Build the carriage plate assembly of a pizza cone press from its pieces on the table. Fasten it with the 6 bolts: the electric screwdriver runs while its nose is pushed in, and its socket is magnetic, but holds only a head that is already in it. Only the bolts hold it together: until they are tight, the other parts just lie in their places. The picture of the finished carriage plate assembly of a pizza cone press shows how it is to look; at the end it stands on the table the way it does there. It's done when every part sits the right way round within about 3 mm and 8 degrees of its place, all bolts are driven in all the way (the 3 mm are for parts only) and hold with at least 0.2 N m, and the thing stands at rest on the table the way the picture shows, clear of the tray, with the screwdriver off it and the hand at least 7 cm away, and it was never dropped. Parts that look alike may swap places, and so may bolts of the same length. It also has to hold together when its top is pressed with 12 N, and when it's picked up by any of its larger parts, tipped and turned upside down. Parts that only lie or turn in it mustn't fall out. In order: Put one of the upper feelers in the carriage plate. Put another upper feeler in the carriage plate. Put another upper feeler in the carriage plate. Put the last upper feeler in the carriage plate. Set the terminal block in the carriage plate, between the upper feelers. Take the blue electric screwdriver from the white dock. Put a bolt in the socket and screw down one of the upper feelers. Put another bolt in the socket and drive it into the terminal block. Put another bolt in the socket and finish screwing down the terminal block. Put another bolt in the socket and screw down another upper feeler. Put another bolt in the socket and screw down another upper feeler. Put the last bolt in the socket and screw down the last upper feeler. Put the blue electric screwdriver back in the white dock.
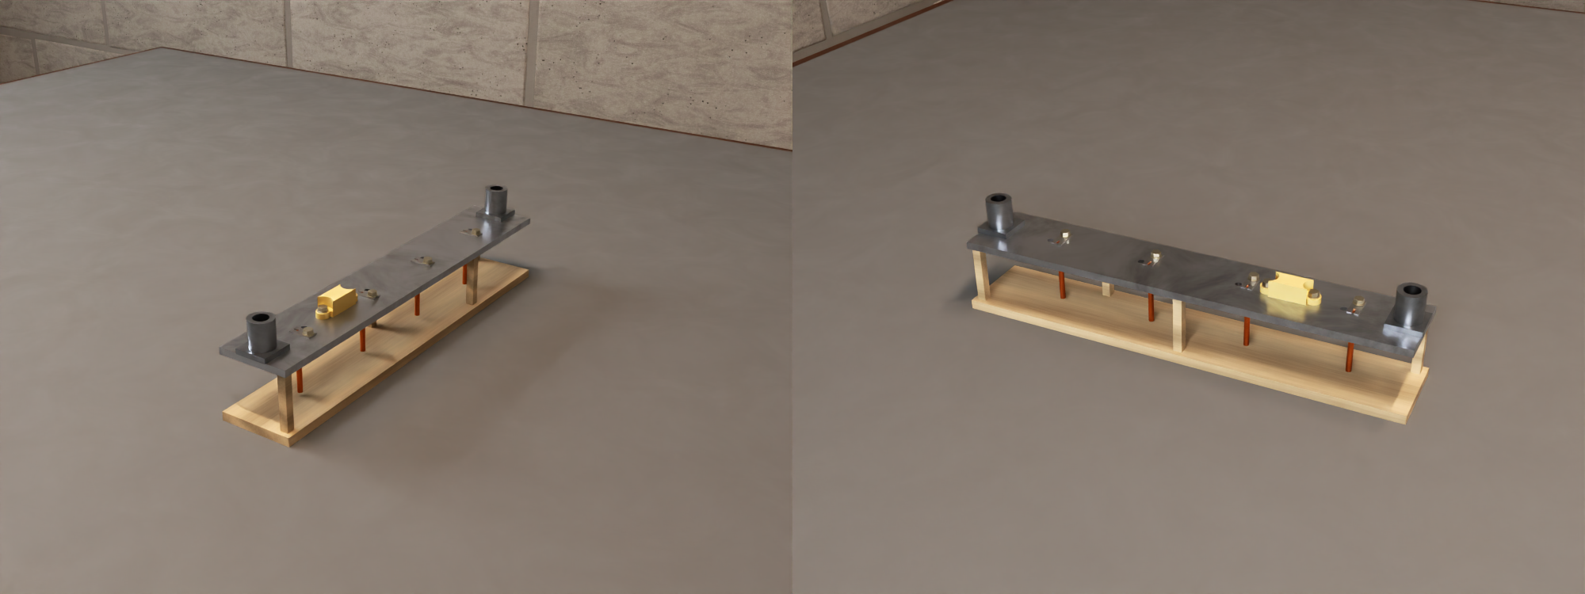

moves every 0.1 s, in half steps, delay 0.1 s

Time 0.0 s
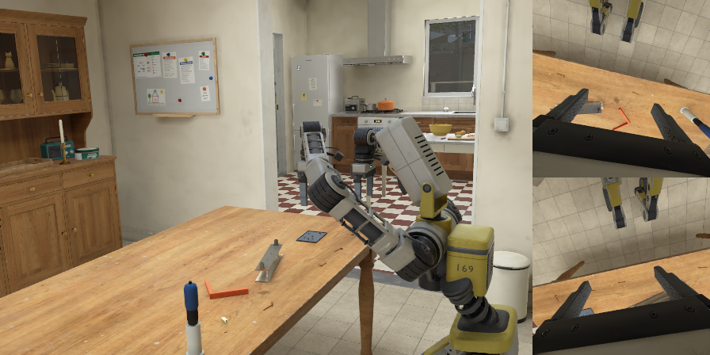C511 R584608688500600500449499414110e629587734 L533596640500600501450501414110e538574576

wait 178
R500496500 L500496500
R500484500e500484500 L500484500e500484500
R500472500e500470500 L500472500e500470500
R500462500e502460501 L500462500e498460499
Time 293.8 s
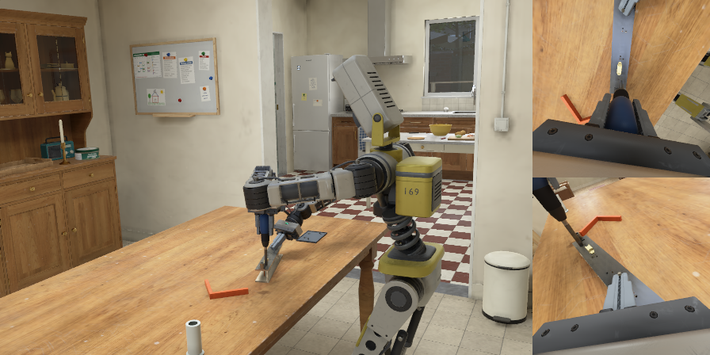C511 R502665732439553441431499572002e599604775 L495638691499600501594501465036e492585619

L504468505501500498500
R500504500 L510446514504500498500
R500496500 L519438529510500495500
R500486500 L528434545517500492500
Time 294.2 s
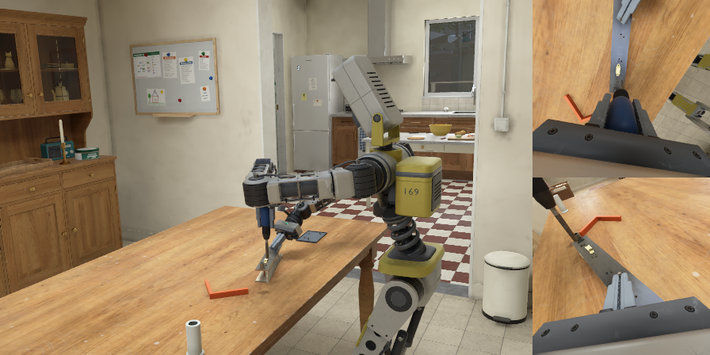C511 R502665732439553441431499572002e599604775 L497630693500600503594501465036e491582620

R504474493500494500500 L533436555520500491500
R510468485497488501500 L535442556521500490500
R515466469495480504500 L527456546517500492500
R520468454491470506500 L518472531513500494500
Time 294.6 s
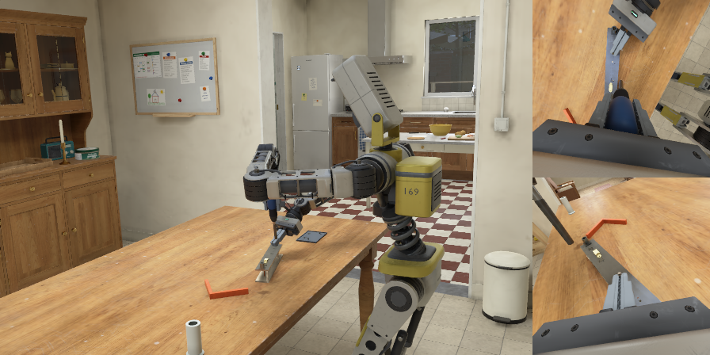C511 R503659729442552437426500568002e599601776 L504617704508598517594499465036e492579625

R526476448488466507500 L509486515
R527482451487468508500 L504496505
R523486460490476508500
R516492472492484505500
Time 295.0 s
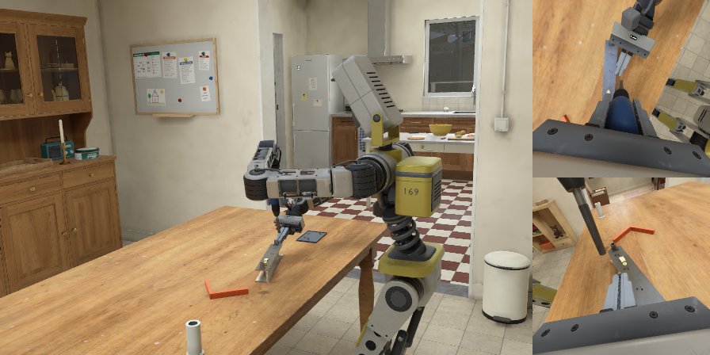C511 R508655720454545423414500551002e598604775 L506615707509597521594499465036e492578627

R508496484496490502500 L500498500
hold
hold
hold
hold
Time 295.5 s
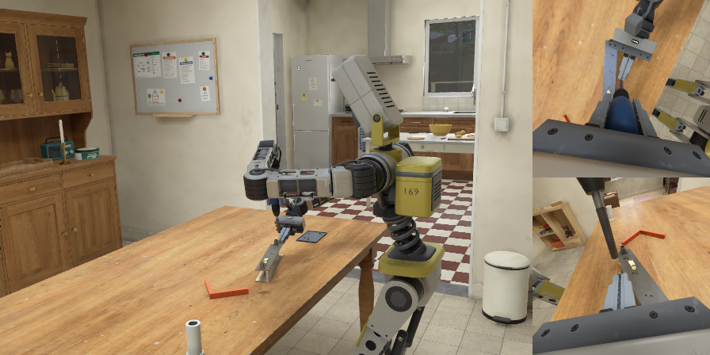C511 R510654716460541418410499544002e598605774 L506615707509597521594499465036e492578627

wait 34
L502502501
L502512504
L504522505
L504524505
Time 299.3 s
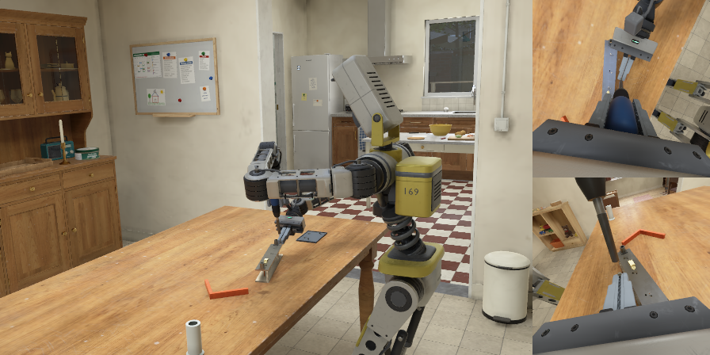C511 R510654716460541418410499544002e598605774 L506617708509597521594499465036e492579627

L505522503
L503514502
R502498501 L502508504
L501508503
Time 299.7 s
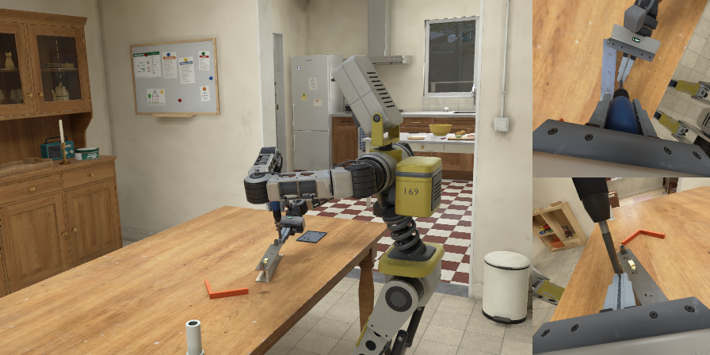C511 R510654716460541418410499544002e598605774 L507621709509597521594499465036e492581627

L502510501
L502514501
L502516504500500500500
hold
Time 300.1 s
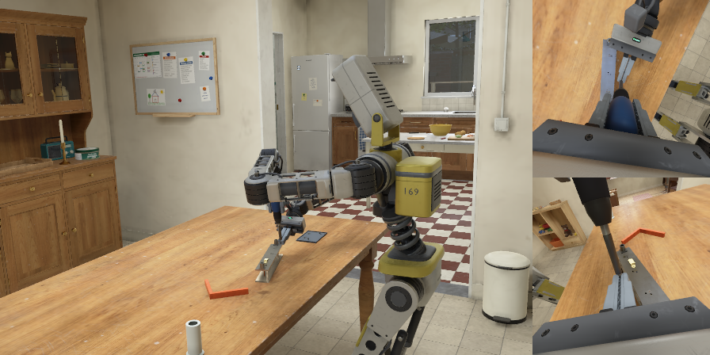C511 R510654716460542418410500544002e598605774 L507623709509597522594499465036e492582628

hold
hold
hold
L503502499
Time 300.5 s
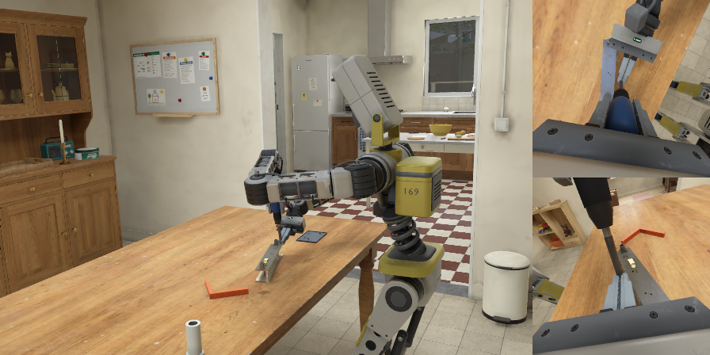C511 R510654716460542419410499544002e598605774 L507624710509597521594499465036e493582628

L500498500
L500496500
L500496500
hold
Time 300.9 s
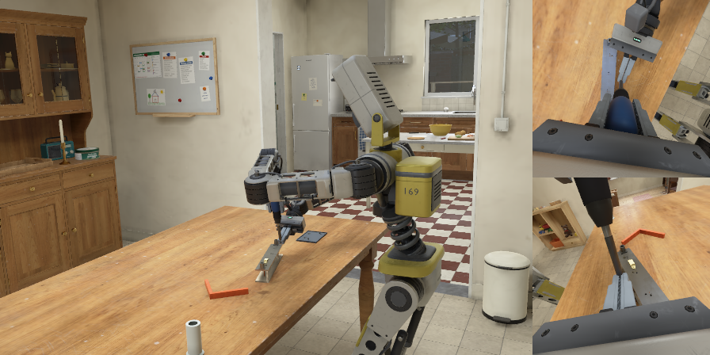C511 R510654716460542418410499544002e598605774 L507622709509597521594499465036e493582628

hold
L502502501
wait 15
R498500499499500502514
R498500499499500502508
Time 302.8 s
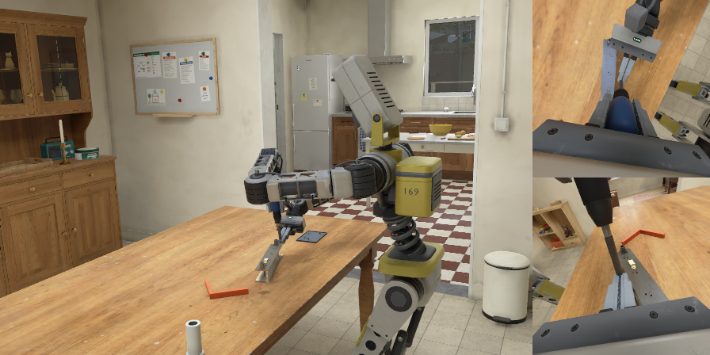C511 R510654716460541418410499544002e598605774 L507622709509597521594499465036e493582628

R501502498
hold
R502500501
R501498506 L500496500
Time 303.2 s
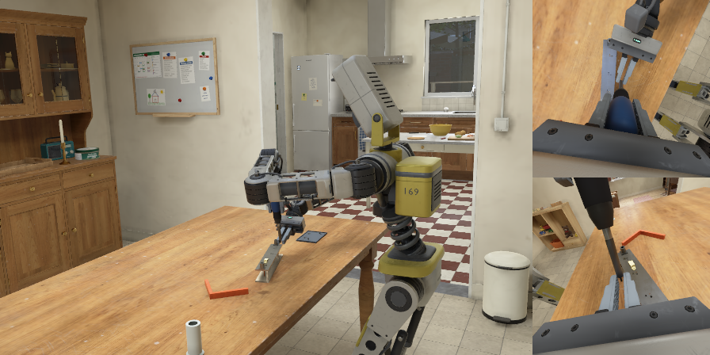C511 R510653716460541418410499544010e598606774 L507623710509597521594499465036e493582628

R503496509 L500494500
R510494525501500498500 L496490495497500501500
R518492542503502495500e516476515 L492488487494500501500
R525494561511502490500 L477494476490500505500
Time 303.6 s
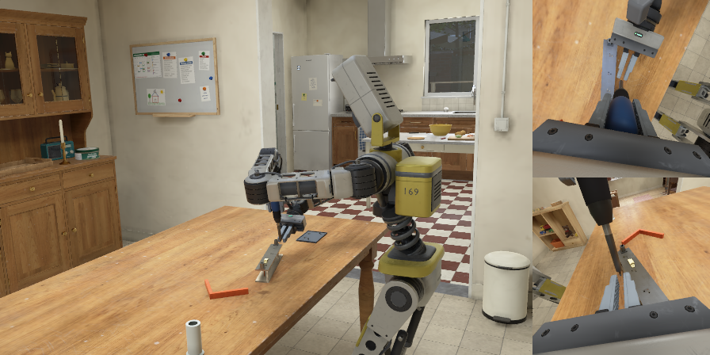C511 R511653720460542418410500544010e599605775 L506622709509597520594499465036e492582628

R532500576518502483500 L466504464485500509500
R536508592525506476500 L456520457480500509500
R539516602533508471500 L455534459479500510500
R539520609537510469500 L466538468483500508500
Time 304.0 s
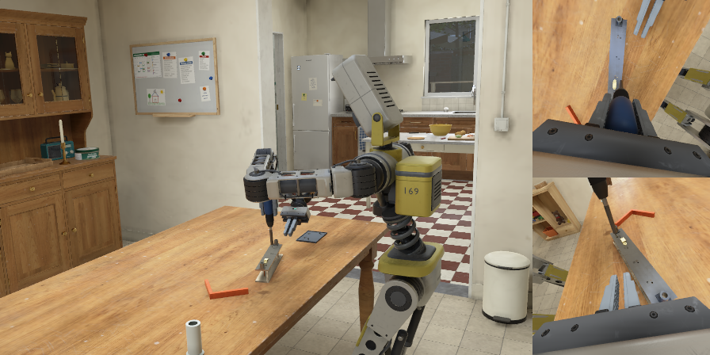C511 R517653735463555425412504547010e604596779 L500623702504599510594500465036e492579626

R540520612538512470500 L478534479488500507500
R539520613538512470500e503452509 L489524491
R537520617538514470500 L497514498
R537518617540514471500
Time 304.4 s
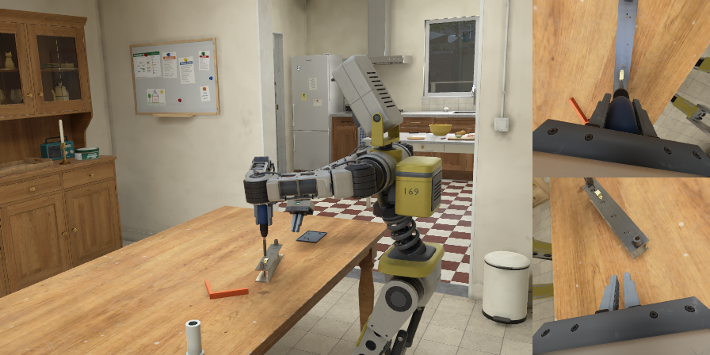C511 R527657762475583450419510558010e607585782 L494631697499600501593501464036e492581625

R538516618542514472500
R539516616542514475500
R537518612541516477500
R532524597536514478500
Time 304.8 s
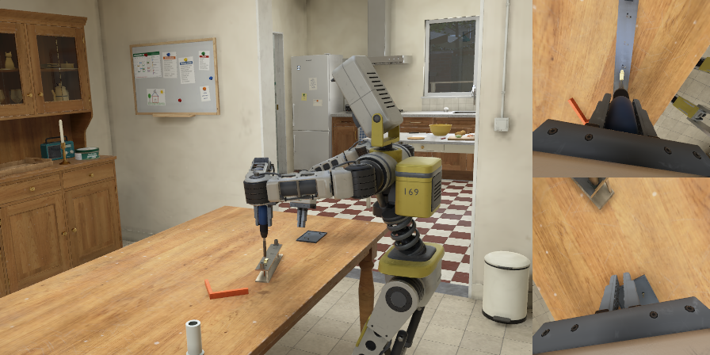C511 R535661787489597480428506569010e606579783 L494632697499600501593501465036e492582625

R527532580530510484500
R520540554521506490500e480506494
R512542529513504494500
R505534510
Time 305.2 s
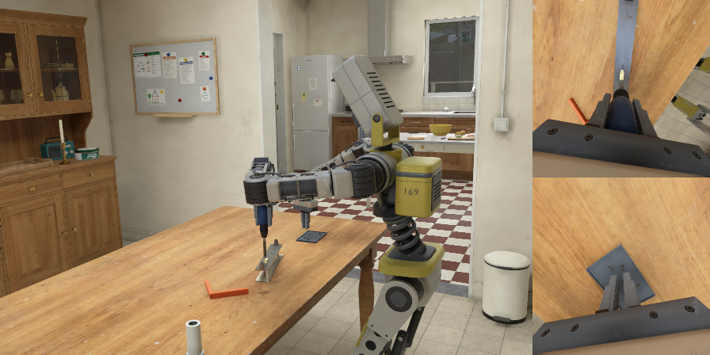C511 R541668802499600499433500575010e602580782 L494631697499600501594501465036e492582625

R502524501
R500512500
hold
hold
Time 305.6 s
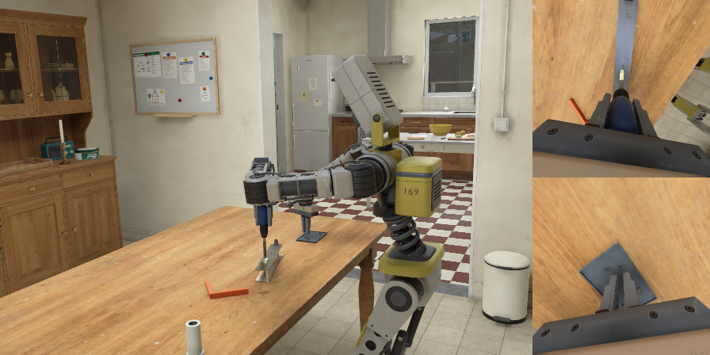C511 R541672803499600501434499575010e600582781 L494632697499600501594501465036e492582625

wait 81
R500502500 L501502498
R500506500500502500500 L501506498
R500512500500504500500 L499510497
R503520499500506500500 L499510497
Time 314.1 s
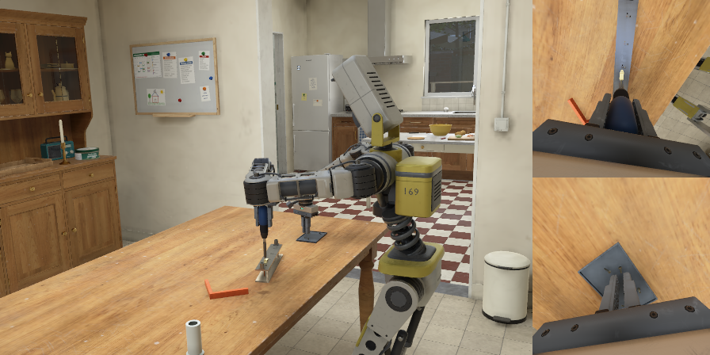C511 R541673803499600501434499575010e600582781 L494632697499600501594501465036e492582625

R503524499 L500506500
R502522501500502500500 L499502502
R499516502500502500500
R500510500 L501500498
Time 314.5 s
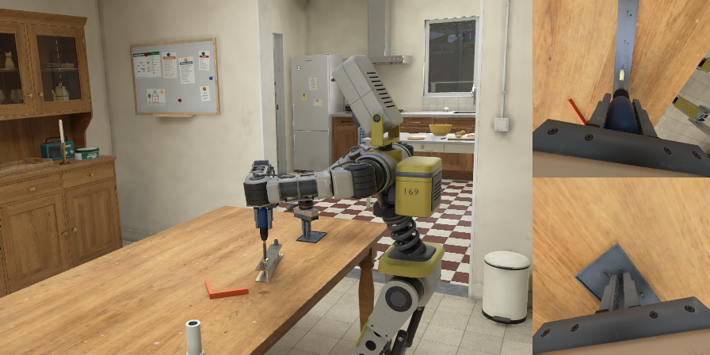C511 R541677803499600501436499577010e599585780 L494634697499600501594501465036e492583625

R498506499 L504500498
L502500501
R500504500500500500490 L499498502498500499500
L497498501
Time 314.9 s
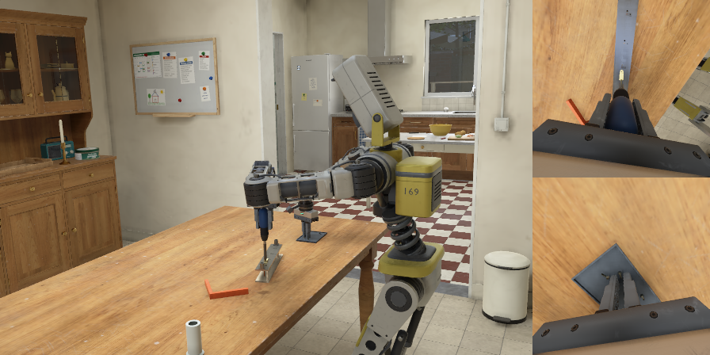C511 R541678803500600501437499577010e598586780 L495634697499600502594501465036e492583625

R500504500 L498498499
L503500499
hold
L499500502
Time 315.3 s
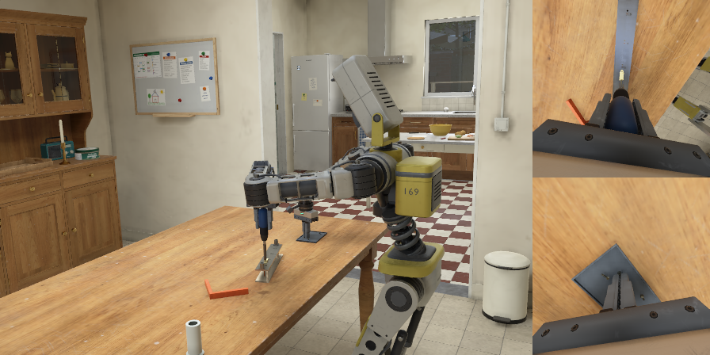C511 R541678803499600501437499577002e598586780 L494634697500600501593501465036e492583625

L496500502
L500502500
hold
L500502500
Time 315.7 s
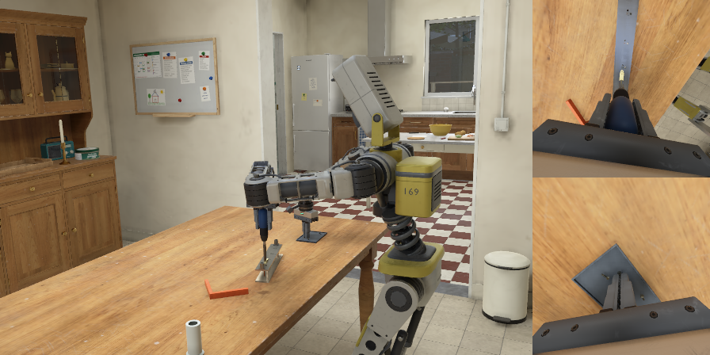C511 R541678803499600501437499577002e598586780 L494635697500600501594500465036e492583625

L500502500
L501502498
hold
L502500501
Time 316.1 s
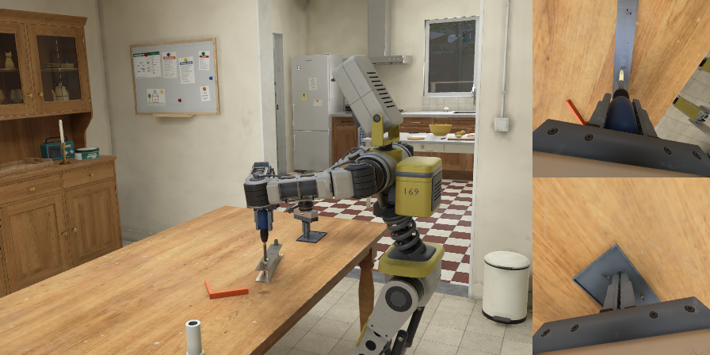C511 R541678803499600501437499577002e598586780 L495636697500600501593501465036e492584625

hold
L498500499
hold
L501502498
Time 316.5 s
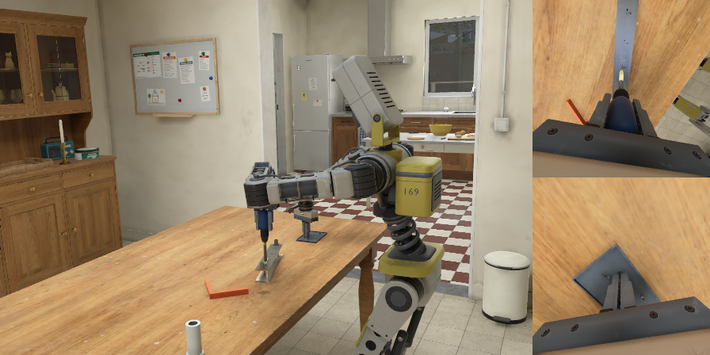C511 R541678803499600501437499577002e598586780 L495636697499600501593501464036e492584625

hold
L502502501
L500502500
L498502499
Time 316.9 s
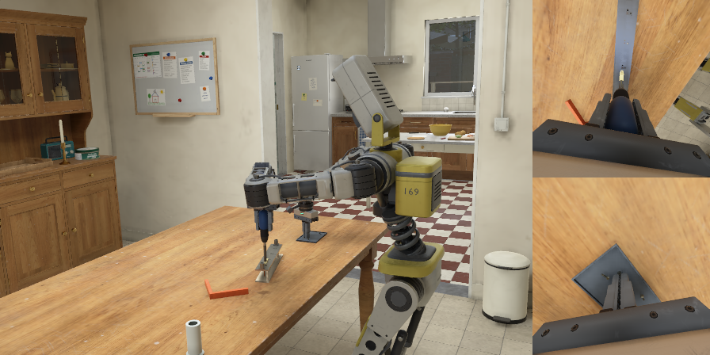C511 R541678803499600501437499577002e598586780 L495636697499600502594501465036e492584625

hold
hold
hold
hold
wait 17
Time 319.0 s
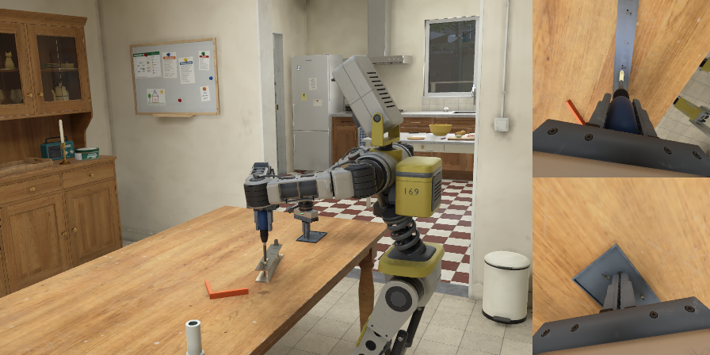C511 R541678803499600501437499577002e598586780 L494636697500600502593501465036e492584625

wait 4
R500500500 L500504500
R500492500 L500508500
R499478497499500502500 L500510500
R495462492498500503500 L500510500
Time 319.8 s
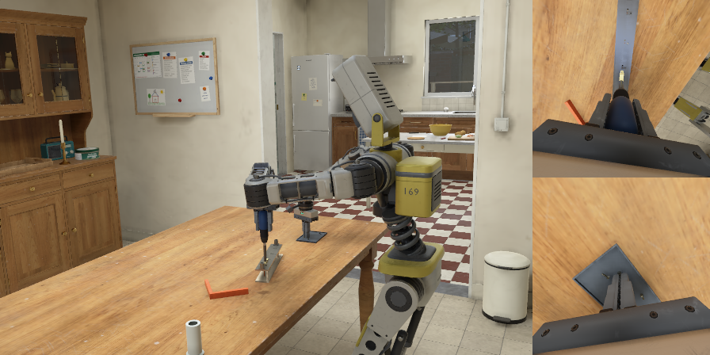C511 R541677803499600501437499577002e599586780 L494636697500600501594501465036e492584625

R490446482494500506500 L501510498
R482430469490498508500 L501510498
R476422456487498513500
R470420443485498516500
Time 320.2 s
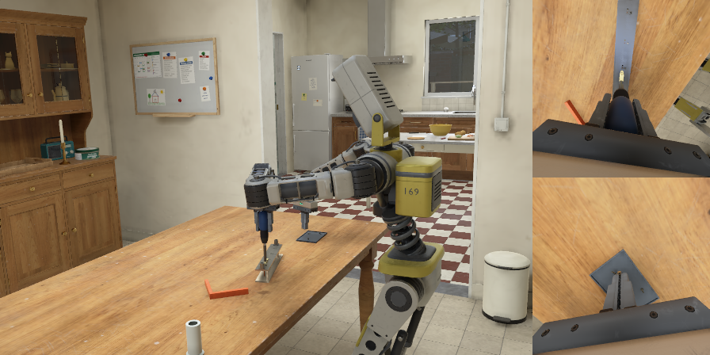C511 R539667799495600497436499577002e603580782 L494637697499600501593501465036e492584625

R464430431481498519500
R454444420477496521500e513484501 L499510497
R448462411475496524500
R444478406473496528500 L500510500
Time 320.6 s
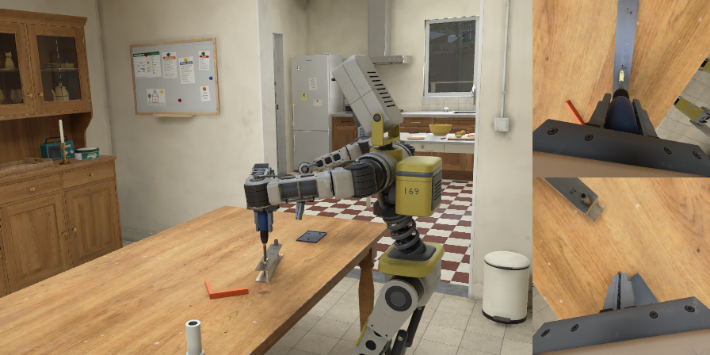C511 R530650782479596481435501576002e609574783 L494637697499600502593501465036e492584625

R442492403472498529500
R441496400472498532500
R442500398472496532500
R445504400472496532500e484538495 L501508498
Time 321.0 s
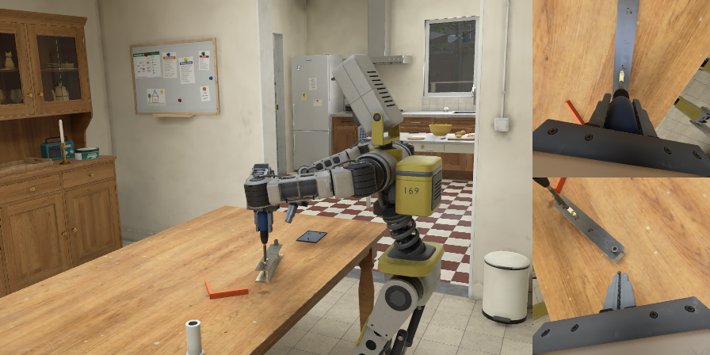C511 R518648761460583462433501574002e608579783 L494637697499600501594501465036e492584625

R449516405473498530500
R452528409474498529500 L499508497
R457540420478498526500
R464552434481500521500 L499510497
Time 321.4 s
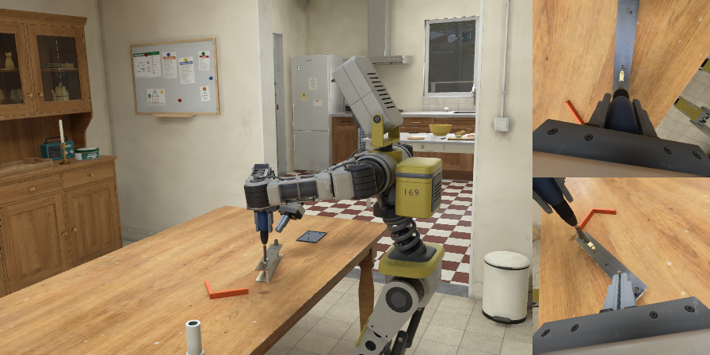C511 R507652741445564447431500572002e604589781 L494637697499600502593501465036e492585625

R474554455487500516500
R484550473492500509500
R492538487497500505500
R496526495499500502500
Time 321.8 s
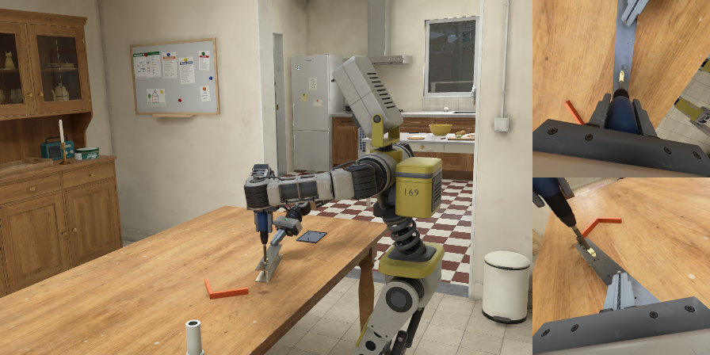C511 R502663732439553441430500572002e600604776 L494637697500600502593501465036e492585625

R498514499
R499508502 L500510500
hold
hold
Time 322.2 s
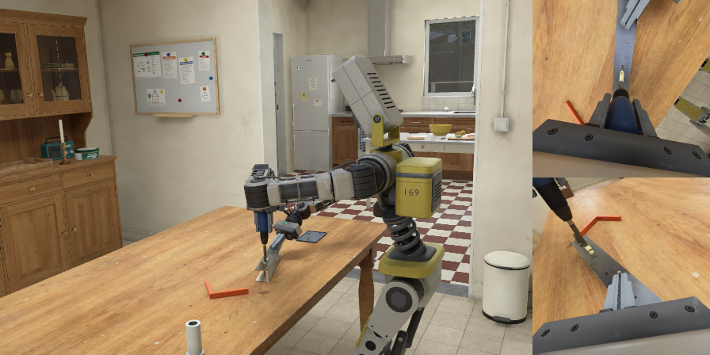C511 R501665732439553441431499572002e600607774 L494638697500600502594501465036e492585625

hold
L501508498
hold
hold
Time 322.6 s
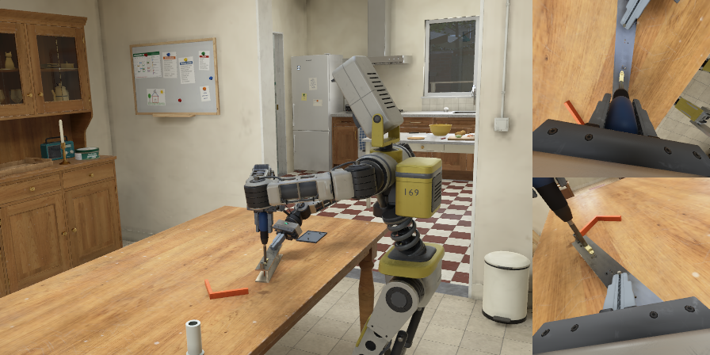C511 R501665732439553441430499572002e600607774 L495638697499600501593501465036e492585625

hold
hold
hold
hold
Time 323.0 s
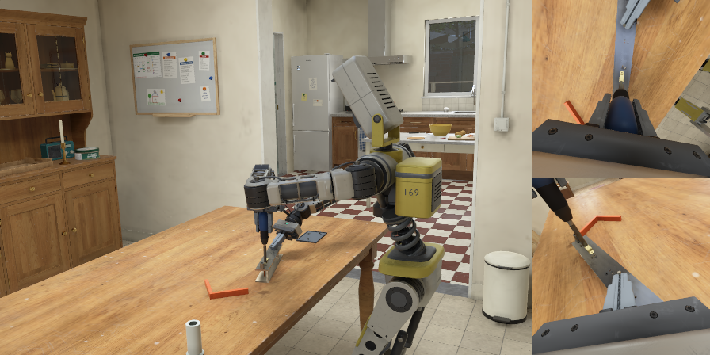C511 R501665732439553441430499572002e600607774 L495638697499600501593501465036e492585625

hold
hold
hold
hold
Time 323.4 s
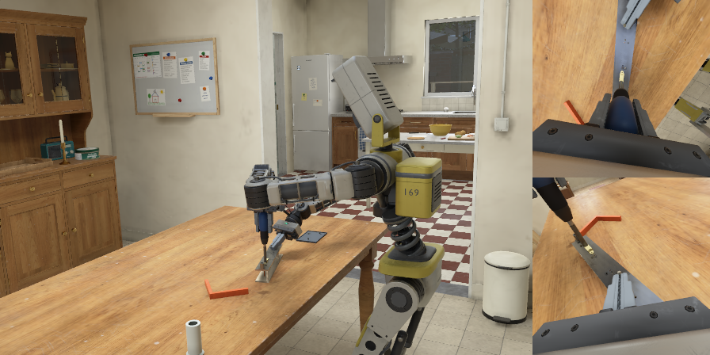C511 R501665732439553441430499572002e600607774 L494638697499600501594501465036e492585625

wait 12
L501506498
L501502498
L501492498
L501482498
L504464500501500498500
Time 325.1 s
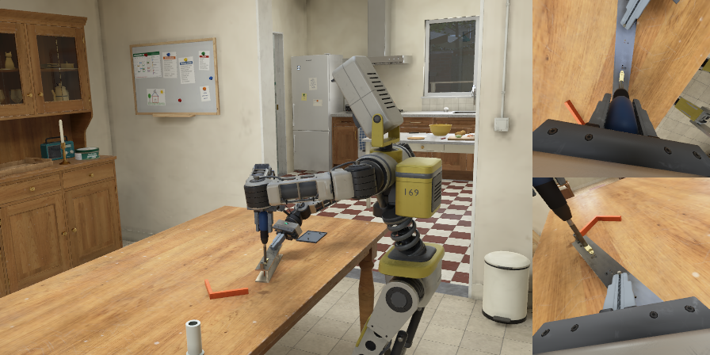C511 R501665732439553441430499572002e600607774 L495637697499600501594501465036e492585625

R500500500 L510444507502500497500
R500492500 L520436520510500495500
R501482498500498500500 L530432534517500492500
R505470492499494502500 L536438540521500490500
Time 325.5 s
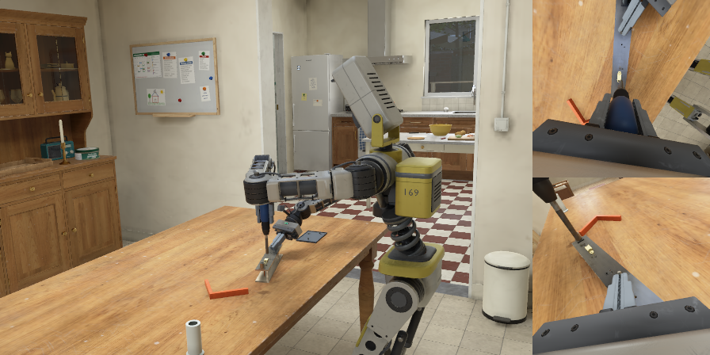C511 R501665732439553441430499572002e600607774 L497627699502600505594500465036e492581625

R512464482496486502500 L538448541523500491500
R519466467493476503500 L530464531517500492500
R526470452491470506500 L521476519510500495500
R528478446488468507500 L509490508e500492500
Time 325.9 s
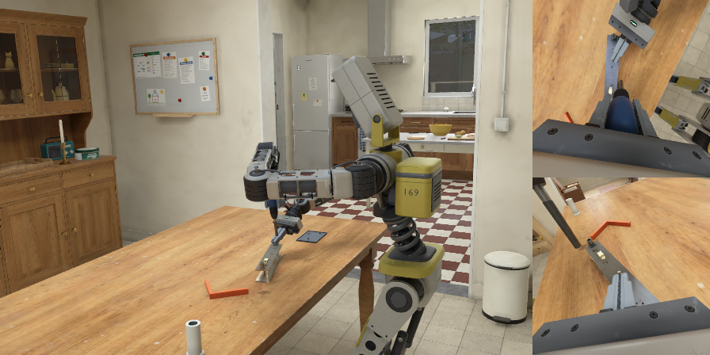C511 R503659729443551436425500567002e601604776 L504617706508598518594499465036e492579627

R525484450487468508500 L503496502
R518490464490476508500
R511492479494486506500
R507496490496494502500
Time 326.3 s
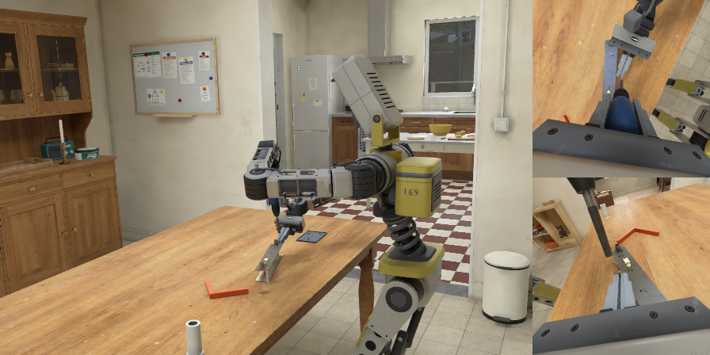C511 R509654718458542420411500547002e599608773 L506615708509597521594499465036e492578627

hold
R500500500
hold
hold
hold
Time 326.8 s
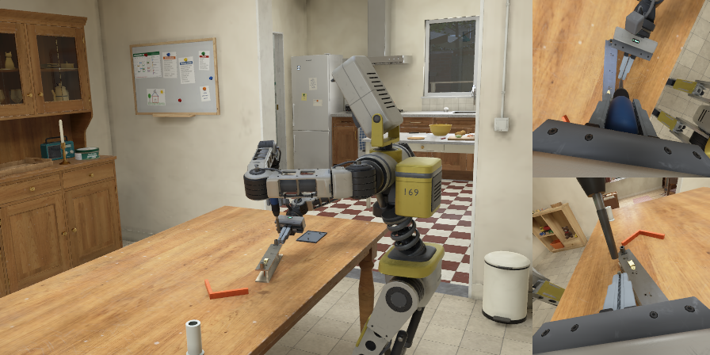C511 R510653716459540418410500544002e599609773 L506615708509597521594499465036e492578627

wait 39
L500500500
L501508503
L503518507
L505522508
L504520505502500501500
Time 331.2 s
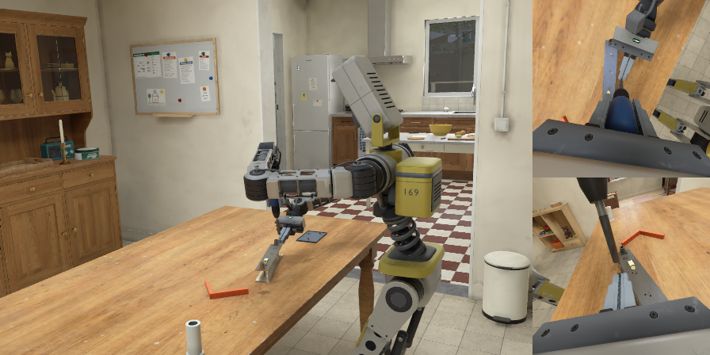C511 R510653716459540418410499544002e599609773 L506617708509597521594499465036e492579627

L502514504
L502508501
L502508501
L501510503
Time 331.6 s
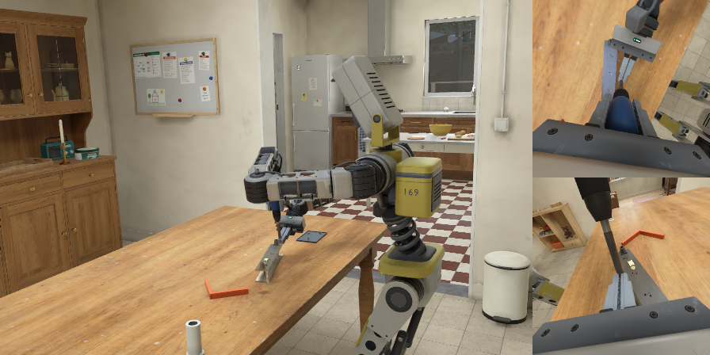C511 R510653716459540418410499544002e599609773 L506621709509597522594499465036e492581628

L501514503
L502514501
R499492497 L502512501500500500500
hold
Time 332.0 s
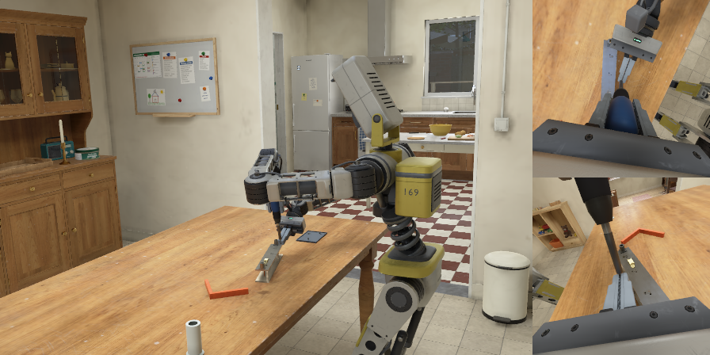C511 R510654717460541419410500544002e599609773 L507623710509597522593499464036e492582628

hold
hold
L500502500
L501496498
